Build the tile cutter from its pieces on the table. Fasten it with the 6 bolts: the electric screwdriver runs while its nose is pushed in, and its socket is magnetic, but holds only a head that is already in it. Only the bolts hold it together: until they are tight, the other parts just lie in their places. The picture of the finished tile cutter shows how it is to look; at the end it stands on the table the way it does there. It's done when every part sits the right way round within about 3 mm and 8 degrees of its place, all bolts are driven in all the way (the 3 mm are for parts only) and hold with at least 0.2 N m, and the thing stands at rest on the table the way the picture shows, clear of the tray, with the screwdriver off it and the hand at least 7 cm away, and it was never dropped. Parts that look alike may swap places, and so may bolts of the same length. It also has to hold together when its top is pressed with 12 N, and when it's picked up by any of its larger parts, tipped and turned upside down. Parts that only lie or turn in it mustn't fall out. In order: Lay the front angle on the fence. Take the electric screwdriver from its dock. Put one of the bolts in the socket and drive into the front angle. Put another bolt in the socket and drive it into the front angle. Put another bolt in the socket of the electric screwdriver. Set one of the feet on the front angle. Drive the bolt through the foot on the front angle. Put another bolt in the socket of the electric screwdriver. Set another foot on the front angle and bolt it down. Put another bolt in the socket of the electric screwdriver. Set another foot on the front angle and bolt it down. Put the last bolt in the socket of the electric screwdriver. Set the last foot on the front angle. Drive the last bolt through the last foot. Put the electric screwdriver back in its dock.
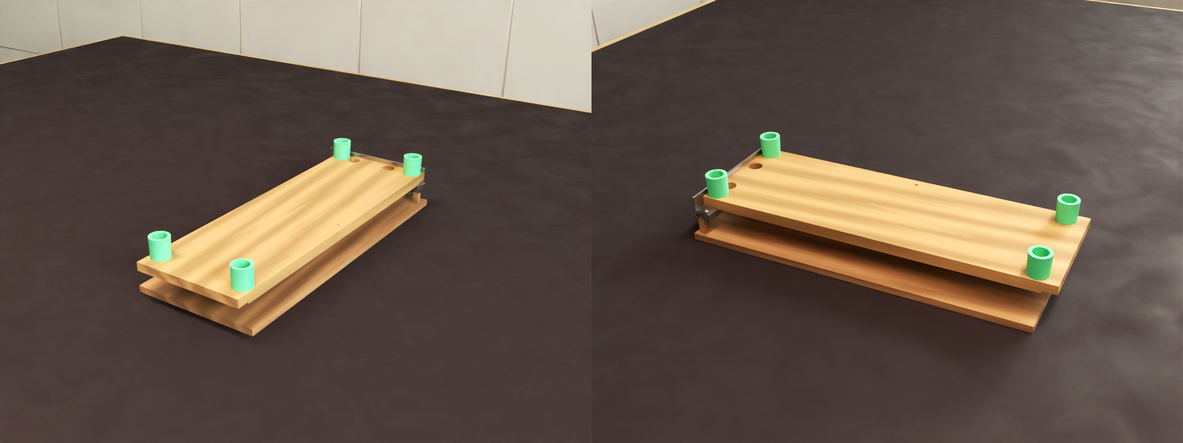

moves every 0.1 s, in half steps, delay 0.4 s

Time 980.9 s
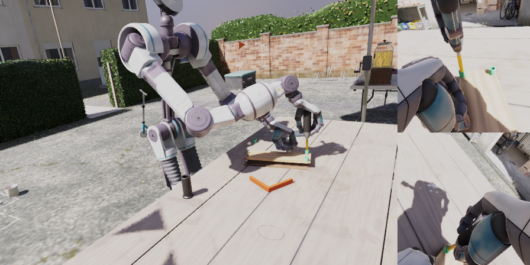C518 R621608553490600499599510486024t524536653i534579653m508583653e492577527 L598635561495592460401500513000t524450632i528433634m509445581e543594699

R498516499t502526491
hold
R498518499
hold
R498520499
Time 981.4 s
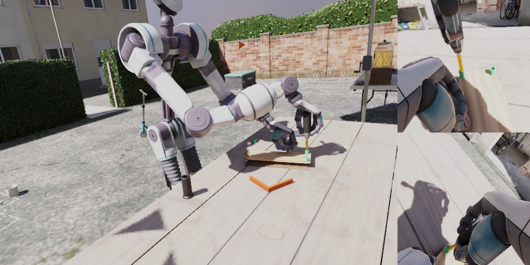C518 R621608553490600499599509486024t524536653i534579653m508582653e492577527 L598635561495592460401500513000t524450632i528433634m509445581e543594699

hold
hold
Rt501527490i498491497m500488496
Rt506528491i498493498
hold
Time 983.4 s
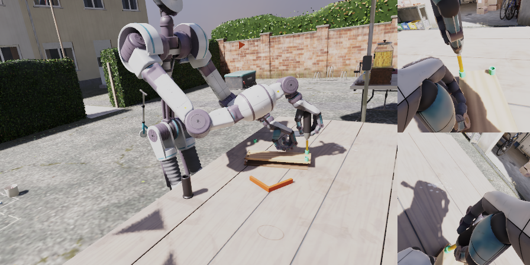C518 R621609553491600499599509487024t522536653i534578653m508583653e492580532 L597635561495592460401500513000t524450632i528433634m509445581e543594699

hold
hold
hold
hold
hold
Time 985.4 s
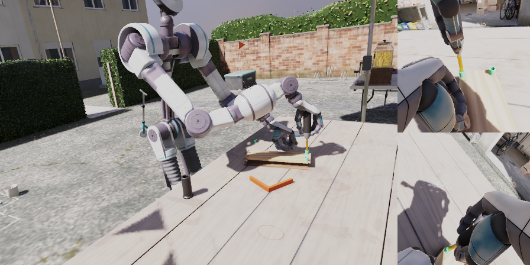C518 R621609553491600498599509487024t522536653i533579653m508583653e492580532 L597635561495592460401500513000t524450632i528433634m509445581e543594699

hold
hold
hold
Ri498492498
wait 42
Rm501487496
hold
hold
hold
hold
hold
hold
hold
hold
hold
hold
hold
Rt503527491
hold
hold
hold
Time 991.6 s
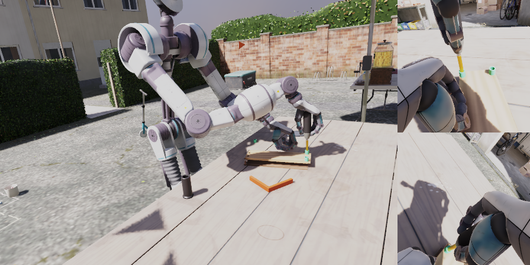C518 R621609553491600498599509487024t522536653i533579653m509583653e492580532 L597635561495592460401500513000t524450632i528433634m509445581e543594699

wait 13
R498518499 L501504498
R498516499 L502506499
R499512498 L502508501
R499508498 L502508501
R498504499m499487495 L500508500
R498502499 L500508500
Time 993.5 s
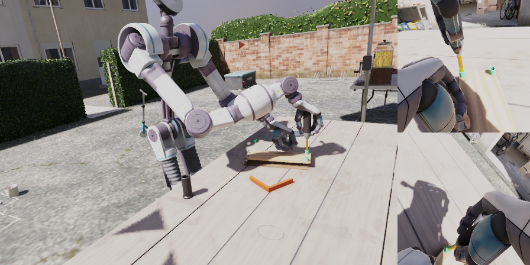C518 R621609553491600498599509487024t523536653i533579653m509583653e492580532 L597635561495592460401500513000t524450632i528433634m509445581e543594699

R498502499 L500510500
R498502499 L500514500
R498500499 L498512499
R498498499 L498514499
R498492499 L498514499
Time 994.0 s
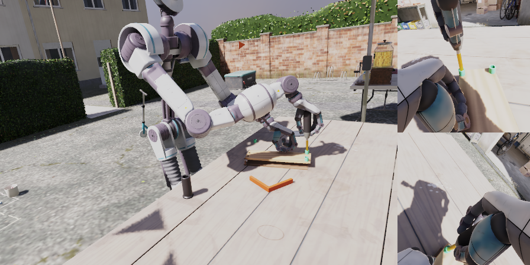C518 R621608553490600499599510487024t523536653i533579653m508583653e492580532 L598637561495592460401500513000t524450632i528433634m509445581e542595699

R500486500
R500478500t501526491i498490497
R499474502
R500484500 L499500504
L499482510e511490511
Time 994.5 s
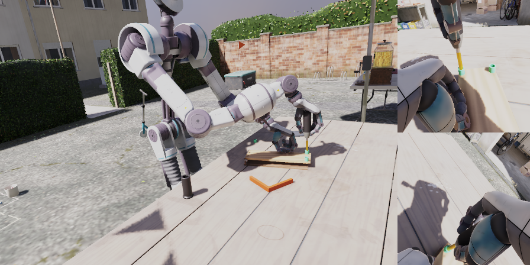C518 R621607553490600499599510487024t523537653i533580654m508583653e492580532 L598638561495592460401500513000t524450631i528434634m509445581e542595698

L504470518500510500500
L510466525502524499500
L512474532502534499500t500499500i500501500m500500501
L515480535502538499500t500500501i500500501m500501506
Rt500526491 L515486535502538499500t500504501i499496501m500503507
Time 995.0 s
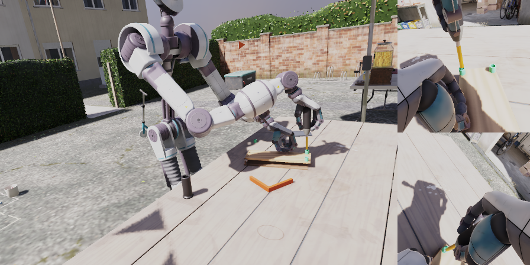C518 R621603553490599499599510486024t523536653i533580654m508583653e493579531 L598636561495592460401500513000t524450632i528433634m509445581e543594699

L515486535504540499500t500501501i500498501m500501509
L513486535504540499500t500504500i499496500
Rm501486495 L515484535502540499500t500501500i500499500m500498505
L513488535502540501500t500504500i499497500m500499502
L516488533502540501500t500501500i500500499
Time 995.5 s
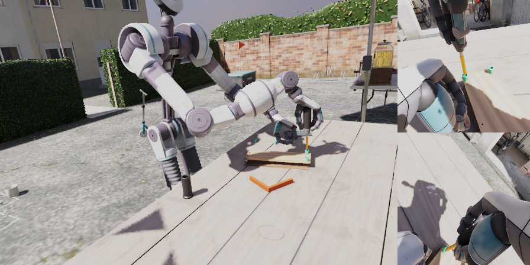C518 R621603553490599499599510486024t523536653i533580654m508583653e493578531 L601630569486593466409502541000t524451633i527432635m509446586e556580713

L516488533502540499500t500503500i500497500m500500501
L513490535501540498500
L513492535501540498500
L515494535501540498500i499500500
R499498502 L515494535501540498500t500501500i499499500
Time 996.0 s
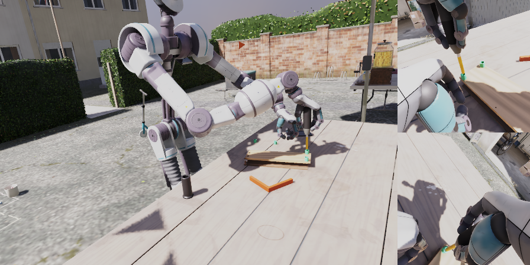C518 R621603553490599499599510486024t523536653i533580654m508583653e493578531 L604626579478594476429501571000t524455633i527428636m509446592e570560722

L513496535501540498500i500499500
L511496534501540498500
Rt500526491 L511498534501540498500
L512500532501540498500
L512500532501540498500
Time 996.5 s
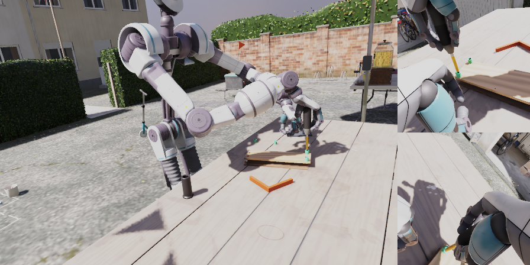C518 R621603553490599499599510486024t523536653i533580654m509583653e493578531 L607624588474596486459502591001t524457633i527426636m509446593e578546725

L510500532501540498500
L510502532501540498500
L510502532501540498500
L511500534501540496500
L511498534499540496500
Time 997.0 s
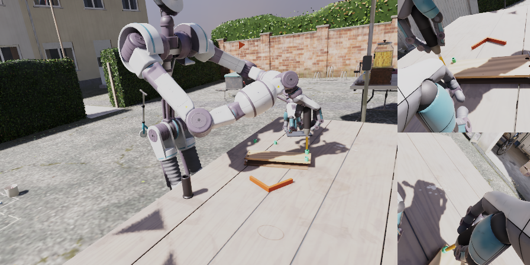C518 R621603553490599499599510486024t523536653i533580654m509583653e493579531 L610623598474596496495503600001t524457633i527425636m509446593e580544724

L511500534499540498500
L511500534501540498500e514498479
L512500532501540498500
L512498532499540498500
L509500534498540499500
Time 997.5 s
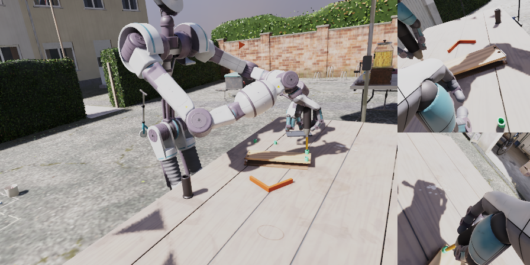C518 R621603553490599499599510486024t523536653i533580654m509583653e493578531 L614623607478597504531503595001t524457633i527425636m509446593e582545721

L509498534498540499500
L511500534499540498500
Rt499526491 L511500534499540498500
L511500534499540498500
L512502532499540498500
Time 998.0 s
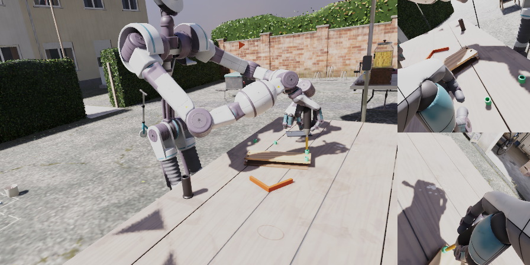C518 R621603553490599499599510486024t523536653i533580654m509583653e493579531 L617623617482598509563504578001t524457633i527425636m509446593e585545716

Ri499491497 L511504534498540499500
L509504534498540499500e510492486
L511504534499540498500
L511504534498540499500
Rm499485494 L509508536498540499500
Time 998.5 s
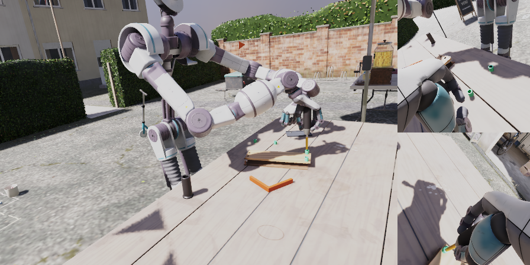C518 R621603553490599499599510486024t522536653i533580654m509583653e493579531 L621624627489599511588504547001t524457633i527425636m509446593e587545711

R498488501 L511508534498540499500
R496468501502502499500 L513510535498540499500
R485456510507506496500 L511512534498540501500
R464454525513514491500 L511512536498538501500
R449456536518520486500e452532493 L511510536498538501500
